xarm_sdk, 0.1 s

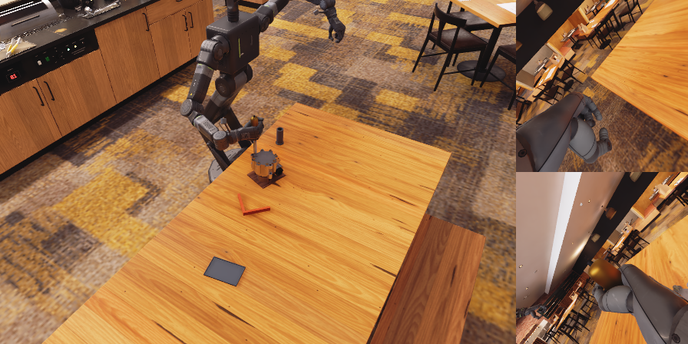R 420 -386 303, -1 100 8, 100 0 8, 0, tips 35 65 102, 20 37 68, 5 37 68, -9 33 63, -22 32 60. L 427 396 398, 0 0 -100, -94 34 0, 7, tips 18 -31 106, 18 -63 108, 6 -44 74, -10 -40 66, -21 -39 60. Base. Camera 1278 -1679 1383, -42 61 -67, 83 55 -2
right.set_servo_cartesian([419.6, -386.2, 303.0, 46.5, -83.4, -136.2])
right.set_gripper_position(0)
right.move_thumb(34.8, 65.4, 101.8)
right.move_index(20.0, 37.3, 68.2)
right.move_middle(5.0, 36.8, 68.2)
right.move_ring(-9.5, 33.0, 63.2)
right.move_little(-21.6, 31.6, 60.4)
left.set_servo_cartesian([426.5, 395.7, 398.4, 180.0, 0.0, -110.1])
left.set_gripper_position(62)
left.move_thumb(17.7, -31.2, 106.2)
left.move_index(17.8, -62.8, 107.6)
left.move_middle(6.2, -43.6, 73.9)
left.move_ring(-9.8, -40.1, 65.8)
left.move_little(-20.9, -39.1, 59.5)
base.move(0.0, 0.0, 0.0)

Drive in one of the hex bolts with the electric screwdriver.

right.set_servo_cartesian([419.7, -386.6, 297.8, 41.5, -83.3, -131.3])
right.move_thumb(33.1, 70.5, 98.5)
right.move_index(20.7, 44.4, 58.2)
right.move_middle(4.6, 44.9, 57.2)
right.move_ring(-10.3, 43.0, 52.1)
right.move_little(-22.7, 40.7, 45.5)
left.set_servo_cartesian([426.7, 395.6, 398.4, 179.9, 0.0, -110.0])
left.set_gripper_position(59)
left.move_thumb(17.7, -31.0, 105.7)
left.move_index(18.0, -61.9, 107.5)
left.move_middle(6.0, -43.9, 74.4)
left.move_ring(-9.8, -40.2, 65.8)
left.move_little(-20.7, -39.1, 59.2)
base.move(-0.1, 0.2, 0.0)
